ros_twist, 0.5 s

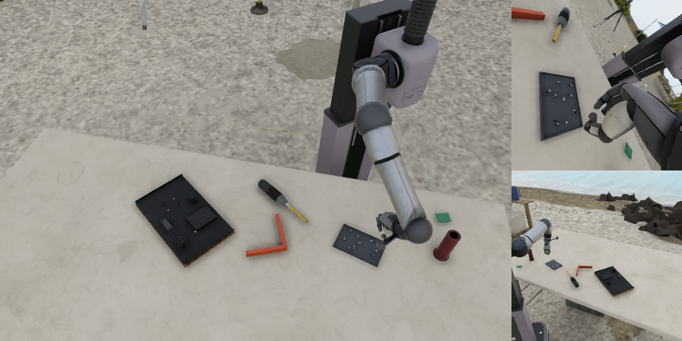R 424 -315 99, -1 1 -100, -96 28 1, 3, tips 14 28 90, 15 51 92, 5 36 62, -9 34 55. Base. Camera 824 -925 1125, -59 29 -76, 45 89 -1

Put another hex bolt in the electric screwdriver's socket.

twist: {linear: {x: 0.001, y: -0.003, z: -0.078}, angular: {x: 0.00, y: 0.01, z: -0.01}}
gripper: {position: 0.003}
thumb: {thumb_x: 0.000, thumb_y: 0.000, thumb_z: 0.000}
index: {index_x: 0.000, index_y: 0.000, index_z: 0.000}
middle: {middle_x: 0.000, middle_y: 0.000, middle_z: 0.000}
ring: {ring_x: 0.000, ring_y: 0.000, ring_z: 0.000}
cmd_vel: {linear: {x: 0.000, y: 0.000}, angular: {z: 0.000}}
